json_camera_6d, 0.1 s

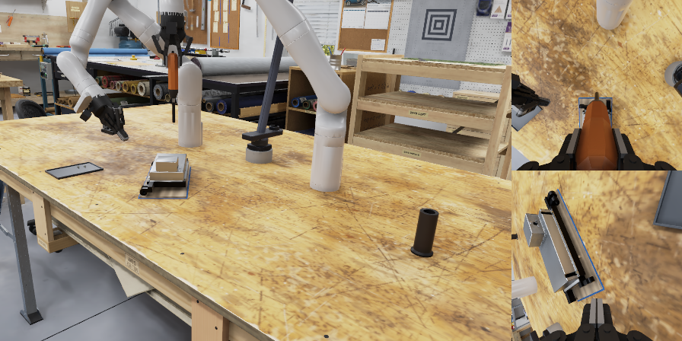R -450 -123 1403, 61 79 -10, -62 55 56, 0. L -275 -366 1380, -5 95 31, 99 1 12, 32. Camera 1203, 5 -95 -31
{"right": {"position": [-0.450, -0.123, 1.403], "rotation": [-0.495, 0.274, -0.825, -0.620, 0.555, 0.555], "gripper": 0.000}, "left": {"position": [-0.275, -0.366, 1.380], "rotation": [-0.110, -0.311, 0.944, 0.993, 0.013, 0.120], "gripper": 0.032}}

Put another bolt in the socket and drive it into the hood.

{"right": {"position": [-0.462, -0.119, 1.396], "rotation": [-0.617, 0.356, -0.702, -0.561, 0.427, 0.709], "gripper": 0.000}, "left": {"position": [-0.274, -0.367, 1.380], "rotation": [-0.110, -0.312, 0.944, 0.993, 0.015, 0.120], "gripper": 0.000}}
